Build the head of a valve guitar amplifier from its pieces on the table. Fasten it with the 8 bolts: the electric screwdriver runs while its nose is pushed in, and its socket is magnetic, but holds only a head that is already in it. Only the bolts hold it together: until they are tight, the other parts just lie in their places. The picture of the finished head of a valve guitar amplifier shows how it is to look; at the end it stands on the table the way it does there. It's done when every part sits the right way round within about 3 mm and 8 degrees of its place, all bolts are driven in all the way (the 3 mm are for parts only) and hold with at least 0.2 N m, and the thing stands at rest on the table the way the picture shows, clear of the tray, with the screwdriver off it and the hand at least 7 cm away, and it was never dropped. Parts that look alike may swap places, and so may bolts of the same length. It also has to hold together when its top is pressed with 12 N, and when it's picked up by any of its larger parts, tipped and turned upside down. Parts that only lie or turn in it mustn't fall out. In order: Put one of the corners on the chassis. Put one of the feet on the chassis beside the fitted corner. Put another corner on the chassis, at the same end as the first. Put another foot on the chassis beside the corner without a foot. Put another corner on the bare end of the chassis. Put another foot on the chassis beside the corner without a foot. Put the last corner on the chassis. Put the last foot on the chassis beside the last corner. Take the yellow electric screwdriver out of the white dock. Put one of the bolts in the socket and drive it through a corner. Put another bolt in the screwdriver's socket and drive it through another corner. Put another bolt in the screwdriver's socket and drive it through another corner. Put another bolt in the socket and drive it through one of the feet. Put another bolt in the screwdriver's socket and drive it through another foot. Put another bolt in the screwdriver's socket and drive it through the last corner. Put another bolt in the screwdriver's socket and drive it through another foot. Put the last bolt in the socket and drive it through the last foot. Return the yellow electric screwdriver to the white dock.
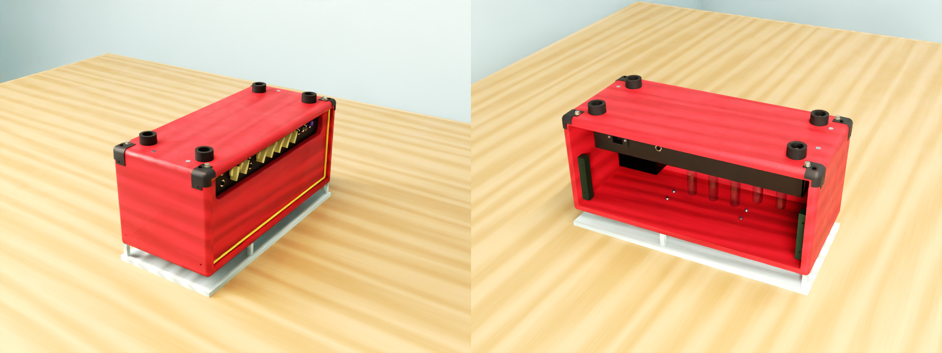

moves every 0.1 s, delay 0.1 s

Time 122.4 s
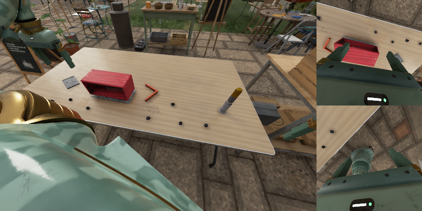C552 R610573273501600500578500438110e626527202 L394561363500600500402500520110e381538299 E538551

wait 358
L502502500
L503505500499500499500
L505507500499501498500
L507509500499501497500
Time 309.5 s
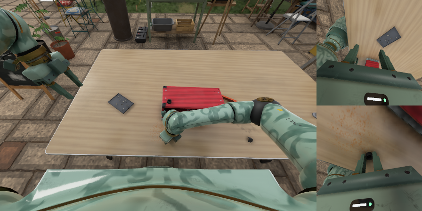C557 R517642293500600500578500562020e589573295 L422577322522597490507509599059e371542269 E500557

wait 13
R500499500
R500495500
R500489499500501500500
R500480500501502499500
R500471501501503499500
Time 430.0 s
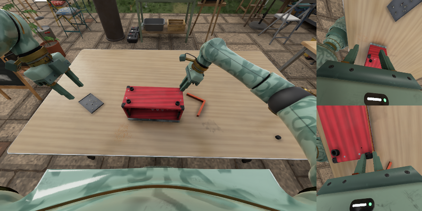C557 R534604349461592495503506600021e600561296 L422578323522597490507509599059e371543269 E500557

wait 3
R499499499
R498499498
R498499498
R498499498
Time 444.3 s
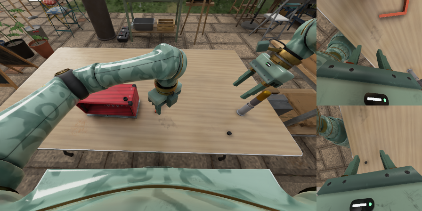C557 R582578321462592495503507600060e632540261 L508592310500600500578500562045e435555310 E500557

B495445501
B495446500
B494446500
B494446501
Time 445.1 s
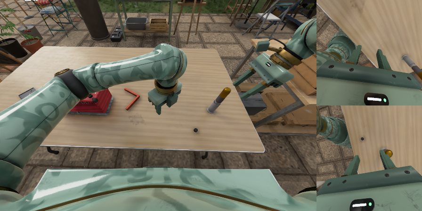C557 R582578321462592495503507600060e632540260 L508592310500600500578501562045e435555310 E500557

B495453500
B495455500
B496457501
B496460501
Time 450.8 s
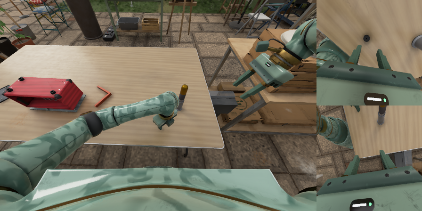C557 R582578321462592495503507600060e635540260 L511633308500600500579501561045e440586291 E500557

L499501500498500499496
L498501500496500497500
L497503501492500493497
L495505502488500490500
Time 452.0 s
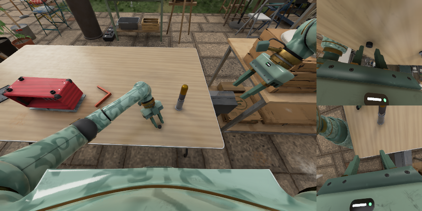C557 R582578321462592495503507600060e635540260 L505638311540576448579500561032e433591286 E500557

L498500501496500496504
L499500500
L500500499500500500497
hold
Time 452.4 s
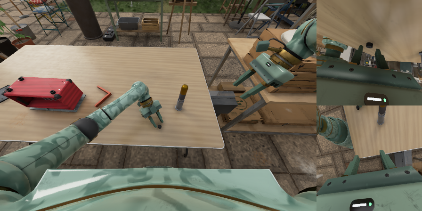C557 R582578321462592495503507600060e635540260 L504638311543570444580500561036e434590287 E500557

hold
hold
L500499500
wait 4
L500501498
L501503497
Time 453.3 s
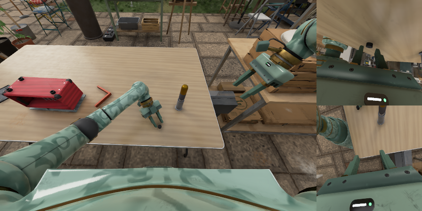C557 R582578321462592495503507600060e635540260 L504638311543571444580500561033e434590287 E500557

L501504496
L501504496500500501503
L501504497
L501504497500500500497
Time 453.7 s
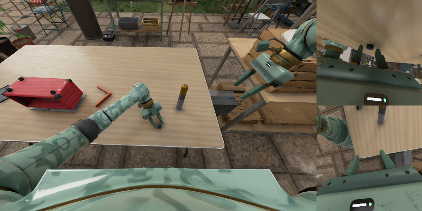C557 R582578321462592495503507600060e635540260 L505640310542571444580501561036e434591286 E500557

L501503498
L501502499
L501501499
L500501498
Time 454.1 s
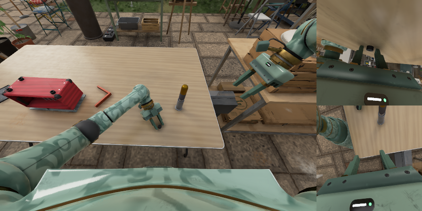C557 R582578321462592495503507600060e635540260 L505641309543571444580500561033e435592285 E500557

L500501499
L500502500500500500503
hold
L500500500500500500497
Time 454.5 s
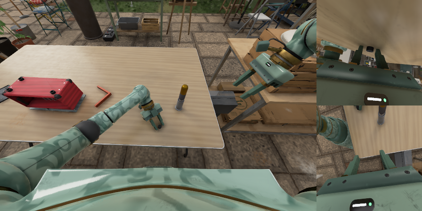C557 R582578321462592495503507600060e635540260 L505642309543571443580500561036e435592285 E500557

hold
hold
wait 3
L500500500500500500503
L500500500500500500503
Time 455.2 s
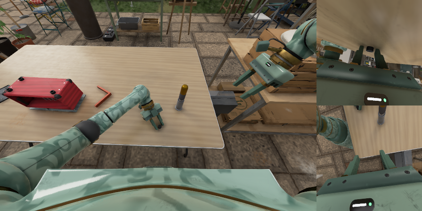C557 R582578321462592495503507600060e635540260 L505642309543570443580500561033e435592285 E500557

L500499500500500500497
hold
hold
L500499500500500500490
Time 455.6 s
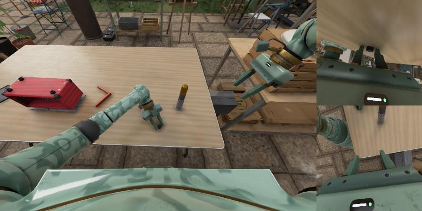C557 R582578321462592495503507600060e635540260 L505641309543570443580501560032e435592285 E500557

hold
hold
L500500500500500500495
hold
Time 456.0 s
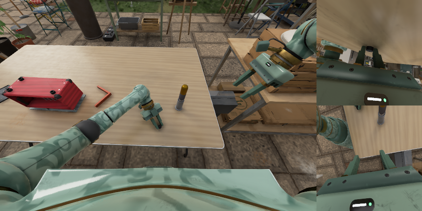C557 R582578321462592495503507600060e635540260 L505641309543570443580501561020e435592285 E500557

hold
hold
L500500499500500500496
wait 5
L500499500501500501500
L500498500502500502500
L500497500506500504500
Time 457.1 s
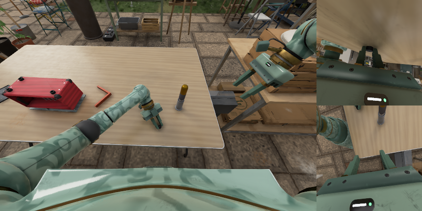C557 R582578321462592495503507600060e635540260 L505641309542571443580501560020e435592285 E500557

L500497500514500510500
L500497500520500516500
L500497499523500518500
L500497498525500519500
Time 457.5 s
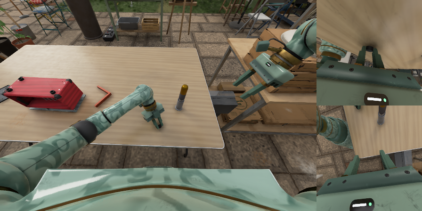C557 R582578321462592495503507600060e635540260 L505640309531585458579501561020e432592285 E500557

L500499498525500520500
L500500499525500520500e514498505
L500499501525500520500
L500499501526500521500
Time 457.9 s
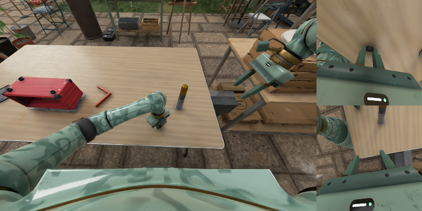C557 R582578321462592495503507600060e635540260 L505640309505600494579500561020e435590287 E500557

L500499500526500521500
L500500499525500521500
L500501500525500520500e533507489
L500502500524500519500
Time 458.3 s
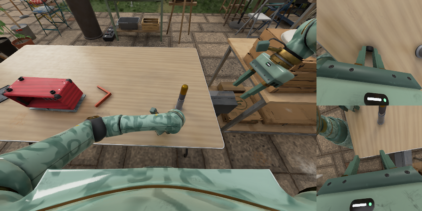C557 R582578321462592495503507600060e635540260 L505640309475592531579500561020e446590288 E500557

L500503499519500515500
L500503499512501510500
L500502500506500505500
L499502500502500501500
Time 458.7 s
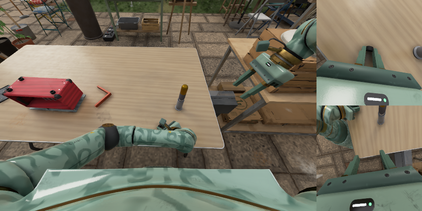C557 R582578321462592495503507600060e635540260 L505641310458572555579500561020e456593281 E500557

hold
L499500499499500500514
L500499499499500500512
hold
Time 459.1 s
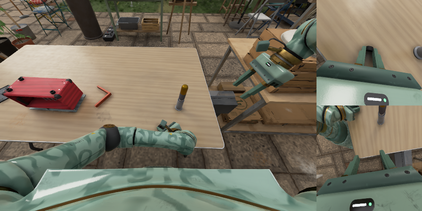C557 R582578321462592495503507600060e635540260 L505641310457571556579500561020e456594281 E500557

L500500500
hold
hold
hold
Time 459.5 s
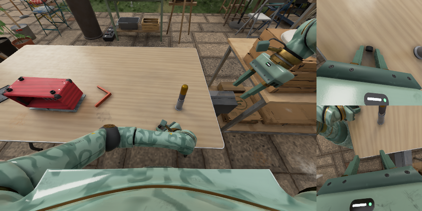C557 R582578321462592495503507600060e635540260 L505641310457571556579500561032e456593281 E500557

hold
hold
hold
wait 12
L500500500498500498500
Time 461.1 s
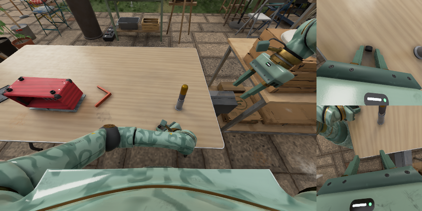C557 R582578321462592495503507600060e635540260 L505641310457571556579500561032e456593281 E500557

L500500500493500494500
L499499500487500490500
L499498501481500485500
L500499500477500482500
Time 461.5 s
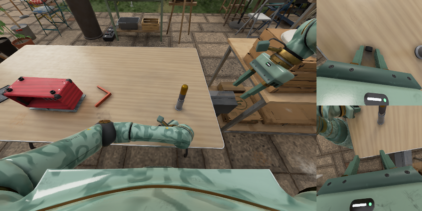C557 R582578321462592495503507600060e635540260 L505641310465582545579500561032e453591284 E500557

L500499500476500481500
L499498501476500481500
L499498502476500481500
L499499501476500481500
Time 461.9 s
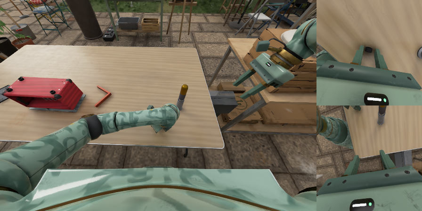C557 R582578321462592495503507600060e635540260 L505641310490599513580500561032e440588289 E500557

L499500500476500481500
L499500500476500481500
L499499500476499481500
L498500500476499481500e497505494
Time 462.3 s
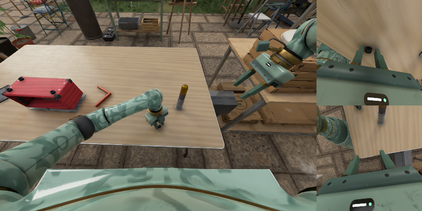C557 R582578321462592495503507600060e635540260 L505641310517596477580501560032e432588288 E500557

L499500500476500481500
L500500500479500483500
L500500501484500487500
L500500500491500492500
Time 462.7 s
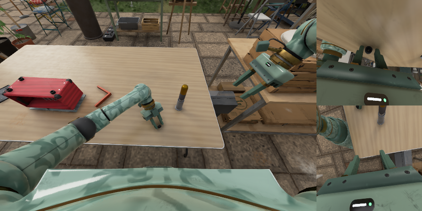C557 R582578321462592495503507600060e635540260 L504641310539576448580500561032e432590287 E500557

L500499500496500497500
hold
hold
hold
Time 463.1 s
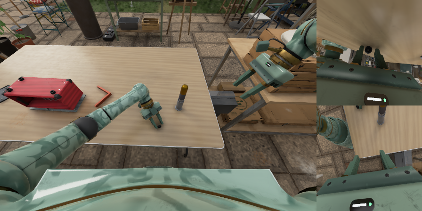C557 R582578321462592495503507600060e635540260 L504641311543570443580501561032e434590287 E500557

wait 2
L499501500
L499502500
L500502499
hold
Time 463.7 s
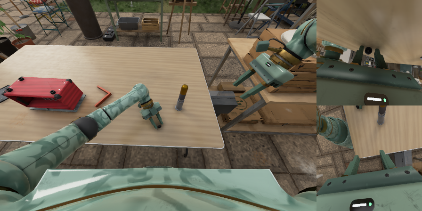C557 R582578321462592495503507600060e635540260 L504641311543571443580501561032e434590287 E500557

L500500499
L499500499500500500491
hold
hold
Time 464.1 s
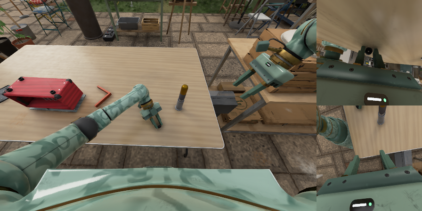C557 R582578321462592495503507600060e635540260 L504642310543570443580501561023e434590287 E500557

L500499500
L500499500500500500494
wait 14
L500499500
L500496500
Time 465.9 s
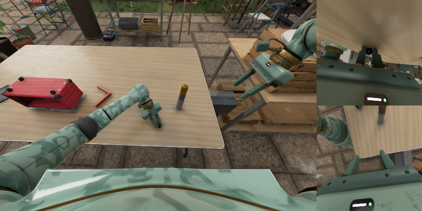C557 R582578321462592495503507600060e635540260 L504641310543570443580501561020e434590287 E500557

L498492501501500501500
L491487504502499503500
L484483507503499505500
L475481510504498509500
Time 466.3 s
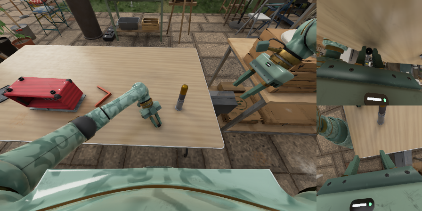C557 R582578321462592495503507600060e635540260 L503638311542572445579501561020e431589288 E500557

L467480512505498512500
L460481514507497514500
L454482515508496515500
L450481517508496516500
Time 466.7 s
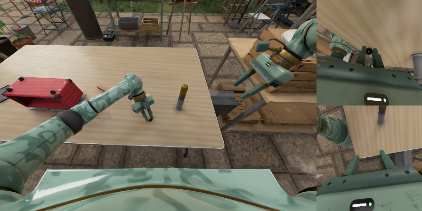C557 R582578321462592495503507600060e635540260 L489630317531583453576508564020e420582291 E500557

L448480519507496516500
L448481522508495516500
L448482523508494516500
L448482521508494517500e479478501
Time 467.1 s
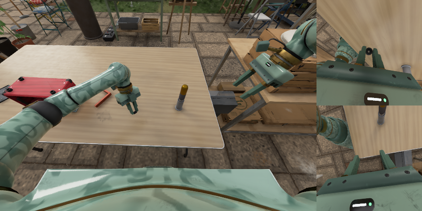C557 R582578321462592495503507600060e635540260 L468622325513593466568516571020e407571294 E500557

L448482518508494516500
L448482517508494516500
L448483518509493516500
L449484519509493516500
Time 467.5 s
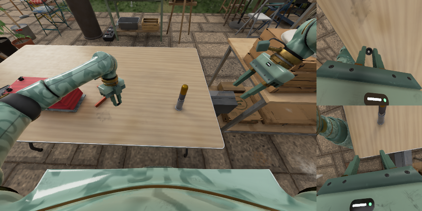C557 R582577321462592495503507600060e635540260 L445615334494597478557522580020e398561293 E500557

L451484519509493515500
L452484520509493515500
L451484520509492515500
L449484520509492515500e494493496
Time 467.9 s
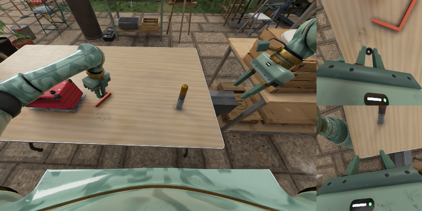C557 R582577321462592495503507600060e635540260 L424608343474596490543521588020e392554292 E500557

L448484519509492515500
L449485518509492515500
L449485517509492515500
L449486517509492514500
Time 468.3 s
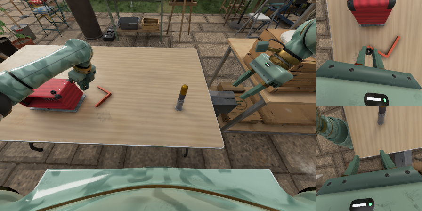C557 R582578321462592495503507600060e635541261 L402602352455589497527517595020e390552291 E500557

L450487516510492514500
L452489517509492514500
L456491517508492512500
L464494515507494510500
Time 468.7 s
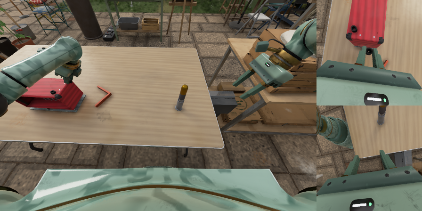C557 R582578321462592495503507600060e635541260 L381597359438578501512508599020e389551290 E500557

L473497510506496508500
L484501505
L494503502502500502500
L499502501
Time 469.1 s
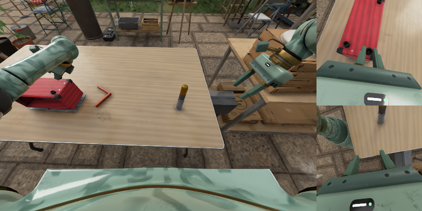C557 R582578321462592495503507600060e635541260 L368595364430571502504501600020e390551292 E500557

hold
hold
hold
L500500499
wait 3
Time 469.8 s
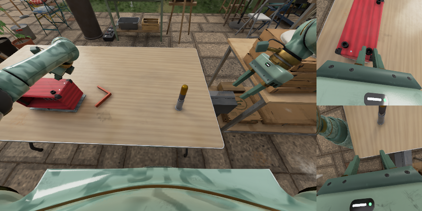C557 R582578321462592495503507600060e635541260 L368596364429571503505500600020e390551291 E500557

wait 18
L499501500
L498502500
L497504500
L496505501
L497504501
